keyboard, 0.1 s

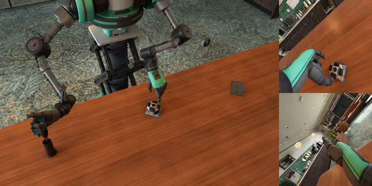R -367 825 617, 24 -16 -96, -97 -11 -23, 0, tips 65 96 80, 22 49 79, 5 47 78, -12 45 76, -30 54 80. L 93 934 930, 1 100 1, -48 0 88, 48, tips 16 -4 123, 16 -90 125, 7 -44 74, -10 -40 66, -21 -39 60. Base. Camera 1810, 1 70 71, 100 -2 0

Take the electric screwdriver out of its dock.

R> r18 L> x16 thumb 0 -3 -5 index 0 4 -5
